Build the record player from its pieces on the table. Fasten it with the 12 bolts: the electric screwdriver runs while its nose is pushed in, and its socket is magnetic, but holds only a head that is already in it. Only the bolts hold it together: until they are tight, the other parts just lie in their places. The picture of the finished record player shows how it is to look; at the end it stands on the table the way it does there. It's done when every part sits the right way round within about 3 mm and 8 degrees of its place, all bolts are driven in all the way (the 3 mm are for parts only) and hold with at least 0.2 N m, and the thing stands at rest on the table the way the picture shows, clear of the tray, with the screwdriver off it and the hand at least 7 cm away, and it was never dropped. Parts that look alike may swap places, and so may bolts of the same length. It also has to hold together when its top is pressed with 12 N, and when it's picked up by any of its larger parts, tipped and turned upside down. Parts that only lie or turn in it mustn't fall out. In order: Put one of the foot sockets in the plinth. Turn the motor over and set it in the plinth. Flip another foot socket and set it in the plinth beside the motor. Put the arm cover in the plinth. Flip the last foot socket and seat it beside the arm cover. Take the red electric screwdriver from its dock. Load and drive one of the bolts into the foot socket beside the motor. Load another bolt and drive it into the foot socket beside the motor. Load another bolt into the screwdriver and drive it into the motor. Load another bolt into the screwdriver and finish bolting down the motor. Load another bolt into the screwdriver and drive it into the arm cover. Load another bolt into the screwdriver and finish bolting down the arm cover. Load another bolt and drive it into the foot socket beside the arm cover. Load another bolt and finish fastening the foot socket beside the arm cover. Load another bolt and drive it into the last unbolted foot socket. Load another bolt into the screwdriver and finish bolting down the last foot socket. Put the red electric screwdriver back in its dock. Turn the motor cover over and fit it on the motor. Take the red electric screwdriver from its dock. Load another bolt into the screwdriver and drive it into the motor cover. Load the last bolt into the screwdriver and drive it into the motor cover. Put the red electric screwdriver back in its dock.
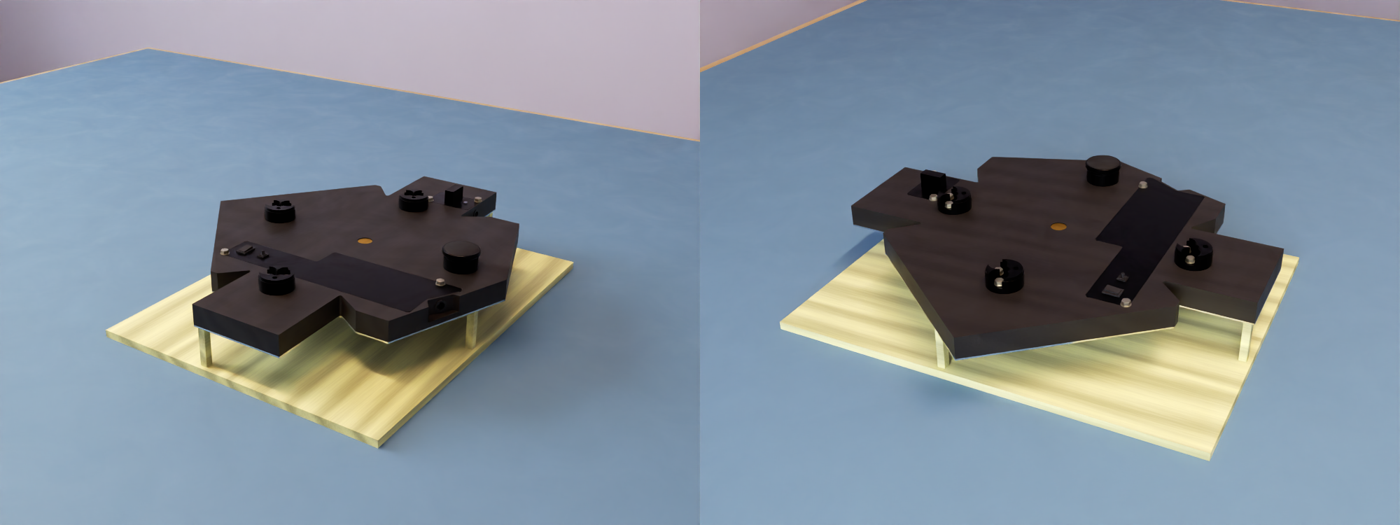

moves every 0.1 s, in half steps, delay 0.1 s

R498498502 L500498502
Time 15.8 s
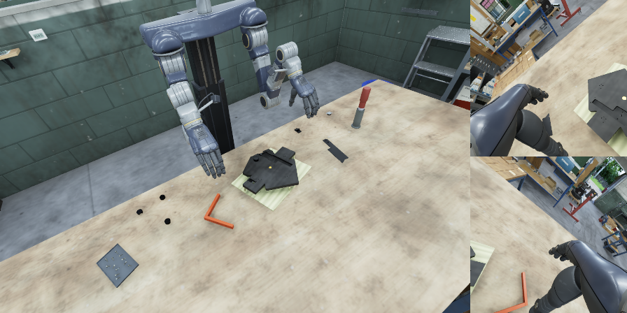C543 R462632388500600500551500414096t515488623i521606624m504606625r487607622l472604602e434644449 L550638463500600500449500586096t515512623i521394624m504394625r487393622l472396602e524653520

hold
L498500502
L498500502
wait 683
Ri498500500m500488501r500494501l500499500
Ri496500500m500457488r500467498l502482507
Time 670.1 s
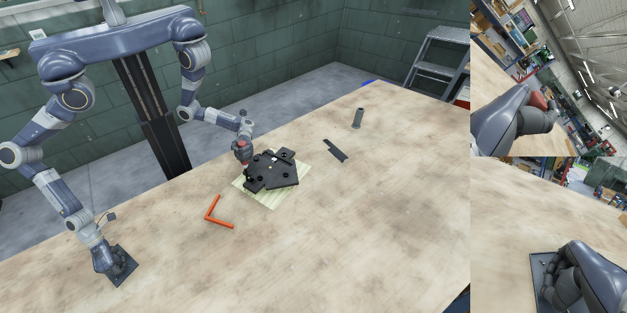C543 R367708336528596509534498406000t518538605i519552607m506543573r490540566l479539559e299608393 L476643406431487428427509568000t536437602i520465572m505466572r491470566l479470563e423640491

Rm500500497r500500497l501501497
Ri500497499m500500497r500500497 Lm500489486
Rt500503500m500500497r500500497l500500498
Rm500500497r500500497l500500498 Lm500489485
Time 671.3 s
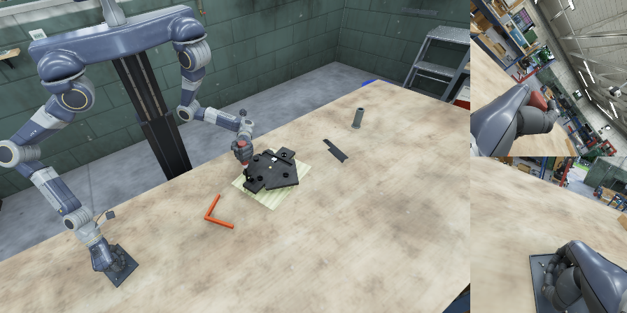C543 R367705336528596509534498406000t518539606i520551608m506544563r490541557l478542552e298606393 L476643406431487428427509568000t536437602i520465572m506467571r491470566l479470563e423640491

Rr500502499
hold
hold
hold
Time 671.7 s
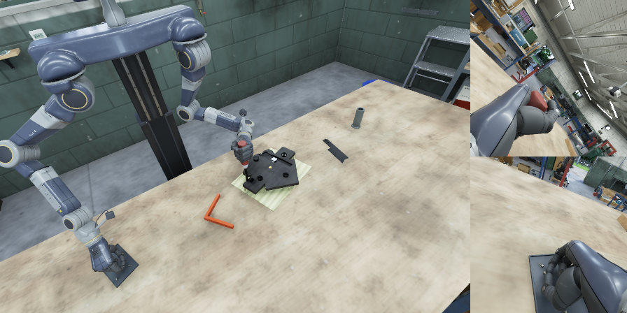C543 R367705336528596509534498406000t518539606i520551608m506545563r490543556l478542551e298606393 L476643406431487428427509568000t536437602i520465572m506467571r491470566l479470563e423640491

hold
hold
hold
hold
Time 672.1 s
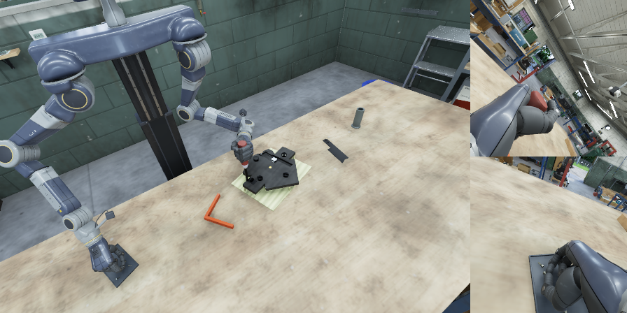C543 R367705336528596509534498406000t518539606i520551608m506545563r490543556l478542551e298606393 L476643406431487428427509568000t536437602i520465572m506467571r491470566l479470563e423640491

Lr499487488
hold
hold
hold
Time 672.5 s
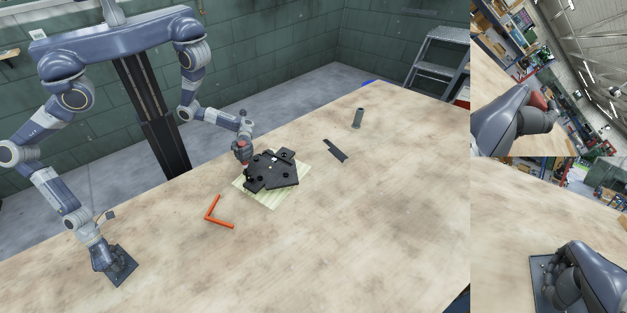C543 R367705336528596509534498406000t518539606i520551608m506545563r490543556l478542551e298606393 L476643406431487428427509568000t536437602i520465572m506467571r491470566l479470563e423640491

hold
hold
hold
hold
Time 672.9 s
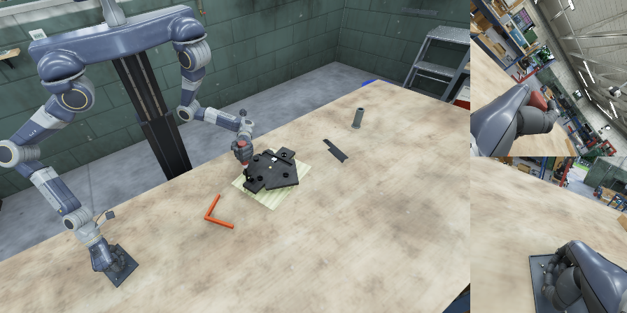C543 R367705336528596509534498406000t518539606i520551608m506545563r490543556l478542551e298606393 L476643406431487428427509568000t536437602i520465572m506467571r491470566l479470563e423640491

hold
hold
hold
hold
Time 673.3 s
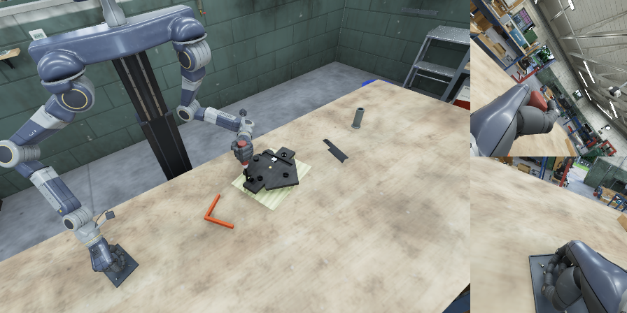C543 R367705336528596509534498406000t518539606i520551608m506545563r490543556l478542551e298606393 L476643406431487428427509568000t536437602i520465572m506467571r491470566l479470563e423640491

hold
Lm500488487
hold
R502494502
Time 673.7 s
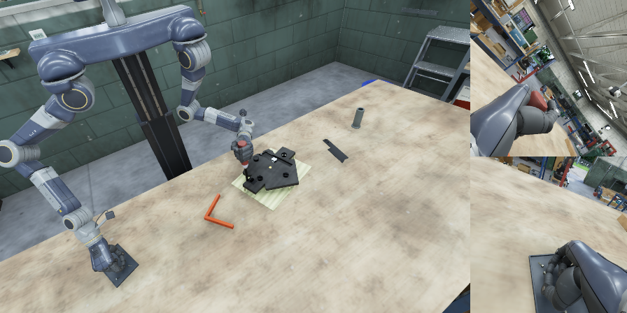C543 R367705336528596509534498406000t518539606i520551608m506545563r490543556l478542551e298606393 L476643406431487428427509568000t536437602i520465572m506467571r491470566l479470563e423640491

R502484502t501504498 L502504502
R505468505499502494500 L502494502498500502500
R512454510496506484500 L502480502
R523448517494510475500 L499464496497502505500
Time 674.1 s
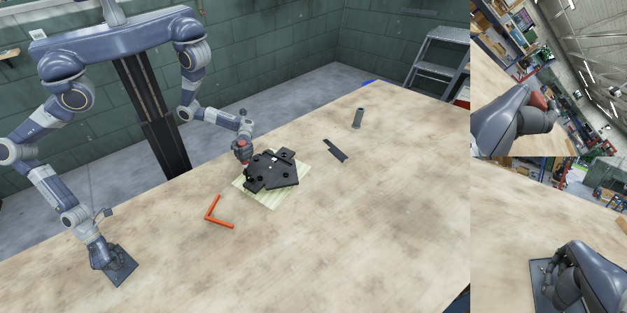C543 R368699337533594507532496405000t518539606i520551608m506545563r490543556l478542551e295604397 L476641405432488428427508568000t536437602i519466572m506467571r491470566l478470563e423640491

R533446521492512463500 L494444487493506509500
R542450526489514455500 L487438470490510518500
R551458533489516453500e517548586 L481438450486514526500
R562470533492514457500 L472442431481518533500
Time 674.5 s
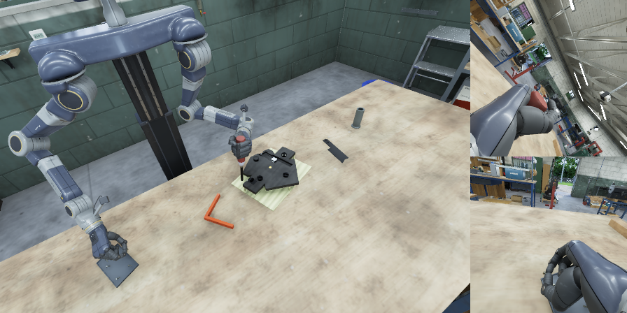C543 R378688342561579496518481403000t518539606i520551608m506545563r490543556l478542551e295612415 L473628399429473435432504573000t536437602i520466572m506467571r491470566l478470563e425641491

R569482532492512463500e542560567 L464446420478522540500
R576492533493510469500 L464454420478522540500
R578498535494508475500 L470462432481520537500
R581502539496506476500 L476470449484516529500r498487487
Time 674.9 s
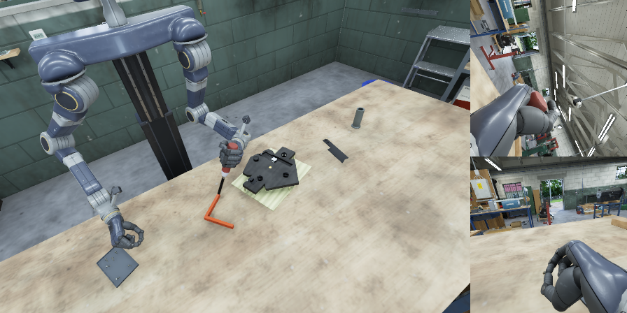C543 R395685348577562486504473404000t518539606i520551608m506545563r490543556l478542551e306625429 L466617382432443454444499583000t536437602i520465572m506467571r491470566l478470563e435644486

R583502540497506478500 L483478468489510520500
R582502538495508479500 L492486485496504511500
R582500536495508479500
R582500538495506479500 L498498502500500500500
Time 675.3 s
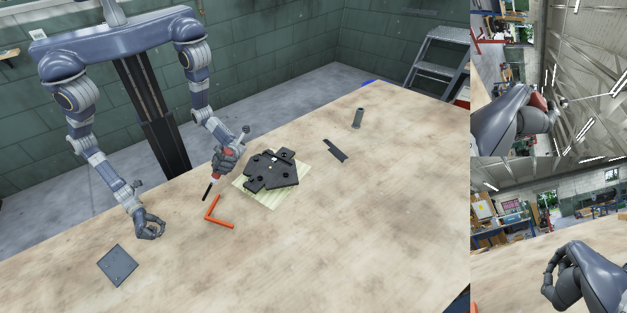C543 R414685356586547479494470405000t518539606i520551607m506545563r490543556l478542551e321634437 L464614378436434460449498586000t536437602i519466572m506467571r491470565l478470563e439645484

R583502542495506479500
R579502541497506480500
R568500536497504482500 Lr499487488
R553500529498502486500
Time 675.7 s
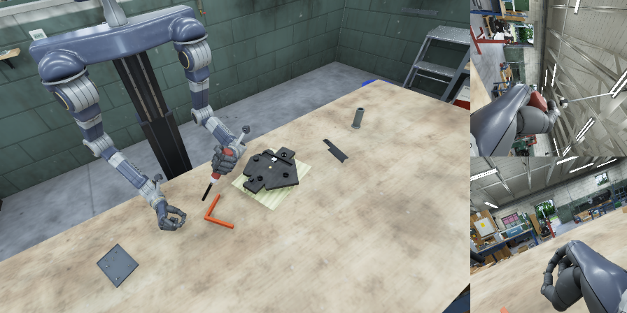C543 R431684364591533474485469406000t518539606i520551607m506545563r490543556l478542551e333640438 L464614377436434461449498586000t536437602i519466572m506467571r491470565l478470563e439645484

R537502521499502490500
R520502513
R507500507
R501500504500500500500
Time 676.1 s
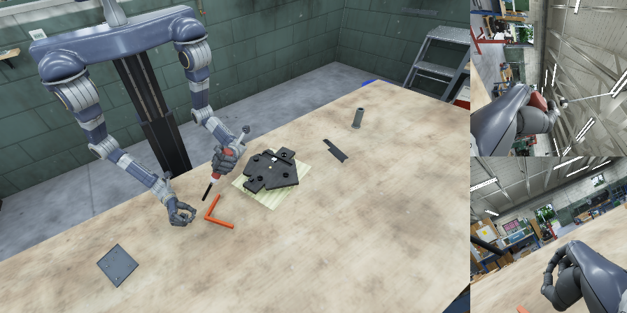C543 R437685367592529473482469407000t518539606i520551607m506545563r490543556l478542551e337642436 L464614378436434460449498586000t536437602i520466572m506467571r491470565l478470563e439645484

hold
hold
hold
hold
Lm499487488
hold
hold
hold
hold
hold
Lm500488487
hold
hold
hold
hold
hold
hold
hold
Lm500488487
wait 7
Li502490485
hold
R500498502 Lm501488487
R505492503496504499500
R511482506494508499500
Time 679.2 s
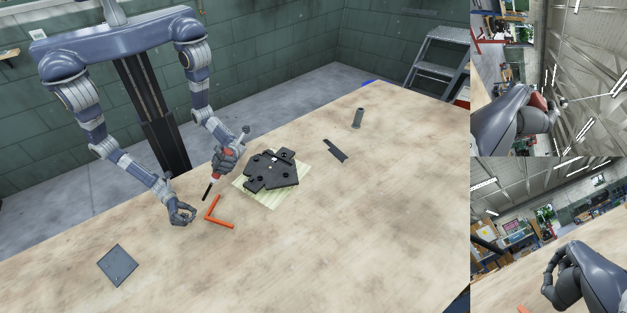C543 R437684367592529472482468407000t518539606i520551607m506545563r490543556l478542551e337642436 L464614378436434460449498586000t536437602i520465572m506467571r491470566l478470563e439645484

R518470512490514498500
R525460517485520496500
R529456518485522496500 Lm500488487
R529456516485520496500
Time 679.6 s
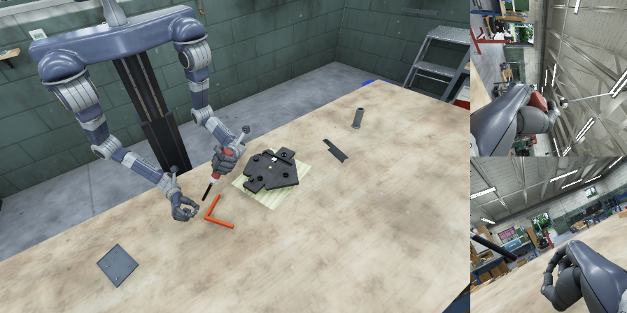C543 R441677369588524459470461413000t518539606i520551607m506545563r490543556l478542551e342643435 L464614378436434460449498586000t536437602i520465572m506467571r491470566l478470563e439645484

R522462513487516496500
R516470510492510497500
R509480507
R505488505 L496496503m499488487
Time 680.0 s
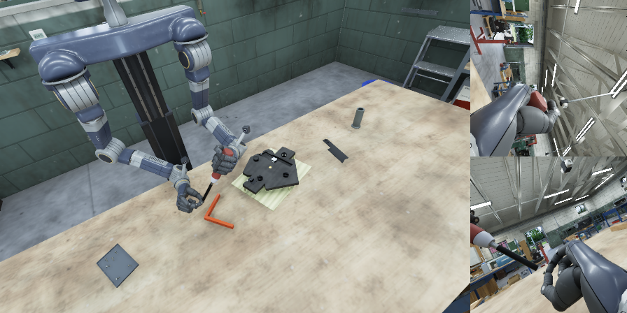C543 R446670371584519448460455420000t518539606i520551607m506545563r490543556l478542551e345645431 L464614378436434460449498586000t536437602i520465572m506467571r491470566l478470563e439645484

R501492504
hold
hold
hold
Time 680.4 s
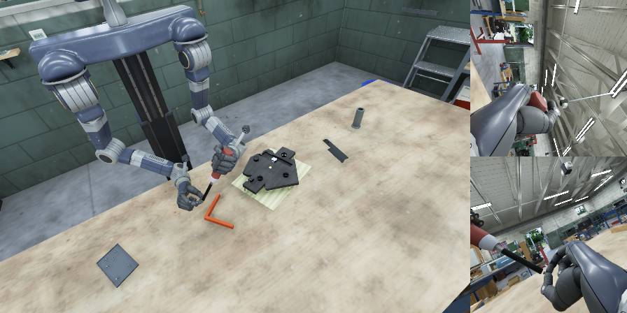C543 R446669371584518448460455420000t518539606i520551607m506545563r490543556l478542551e345645431 L464614378436434460449498586000t536437602i520465572m506466571r491470566l478470563e439645484

hold
hold
hold
hold
hold
hold
Lm500487488
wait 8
Lm501488487
hold
hold
R500498502 Lm500488487
R502496502
hold
hold
hold
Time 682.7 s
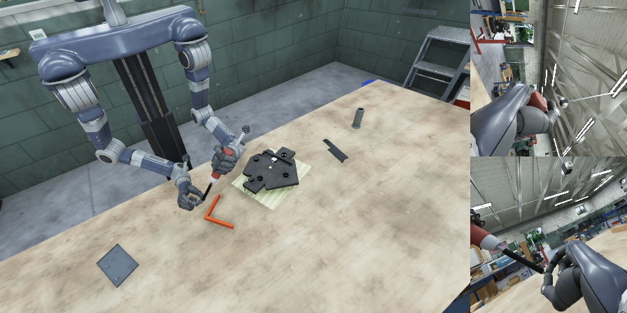C543 R447668371584518448460455420000t518539606i520551607m506545563r490543556l478542551e345645431 L464614378436434460449498586000t536437602i520465572m506466571r491470566l478470563e439645484

R498498502
hold
hold
hold
Lm499488487
R498498500
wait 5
Lm500488487
hold
hold
R500498502
R503494504
hold
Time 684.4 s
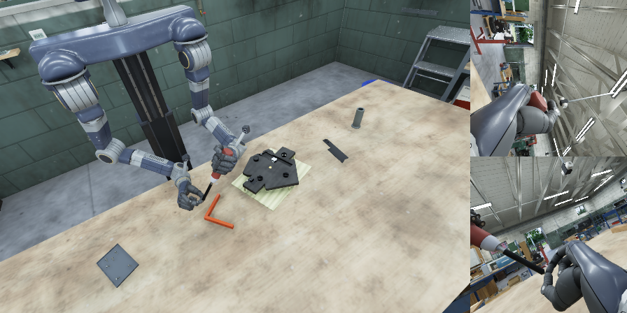C543 R447668372584518449460455420000t518539606i520551607m506545563r490543556l478542551e345645431 L464614378436434460449498586000t536437602i520465572m505467571r491470566l478470563e439645484

R500496502500502500500
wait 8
Rt500504497
hold
hold
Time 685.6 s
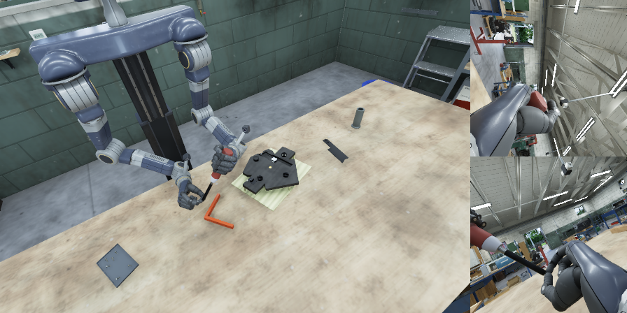C543 R447667372583519448460455420000t518539605i520551607m506545563r490543556l478542551e345645430 L464614378436434460449498586000t536437602i520465572m505466571r491470566l478470563e439645484

R496500501 Lm501488487
R496502499
R494506499
R492508501 Li501491484
hold
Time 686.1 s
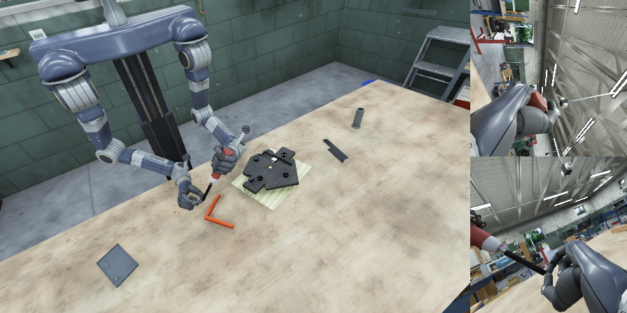C543 R447668371583518448460455420000t518539605i520551607m506545563r490543556l478542551e345645431 L464614378437434461449498586000t536437602i520465572m506467571r491470566l478470563e439645484

Lm500488487
Ri500496498
hold
hold
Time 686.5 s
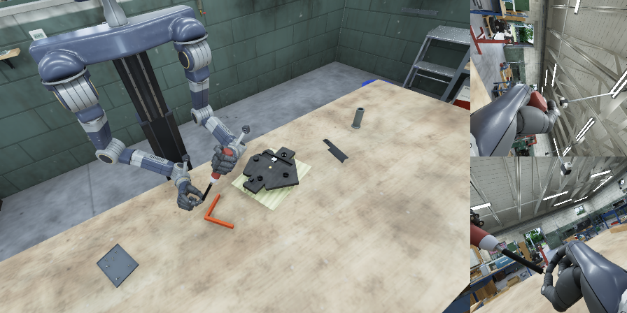C543 R446668371583519448460455420000t518539605i519551607m507545563r490543556l478542551e345645431 L464614378437434460449498586000t536437602i519465572m506467571r491470566l478470563e439645484

hold
hold
Lm499488487
Li502491484
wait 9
Li502491485m500487488
hold
hold
hold
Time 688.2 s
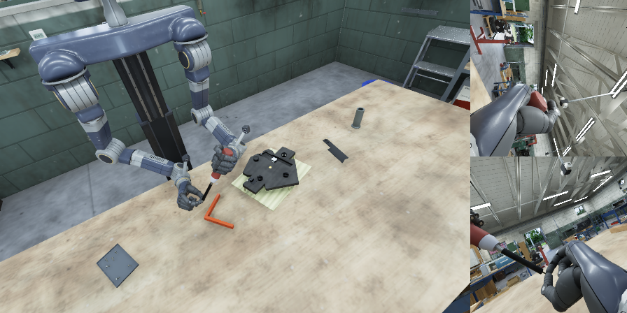C543 R446669371583519448460455420000t518539605i519551607m507545563r490543556l478542551e345645431 L464614378437434460449498586000t536437602i520465572m506466571r491470566l478470563e439645484

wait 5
Lm501488487
hold
hold
R498500500t500503498i500498499 Lm500488487
Rt500501500i500499500
R498502500t500499500i500501500 L498496500
R498502500t500497500i500503500 L500494502
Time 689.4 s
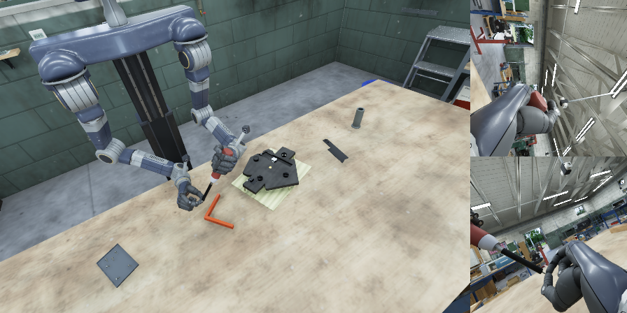C543 R446669371583519448460455420000t518538606i519551607m507545563r490543556l478542551e345645431 L464614378436434460449498586000t536437602i520465572m506466571r491470566l478470563e439645484

R494504501t500496500i499504500 L500494502
R488504504t500498500i499506500m500499503r500499502l500499502 L503492504
R483504511t500499501m500499507r500499504l500499503 L505490505
R478502517501498504500m500499505r500497505l501498505 L510492511501496496500
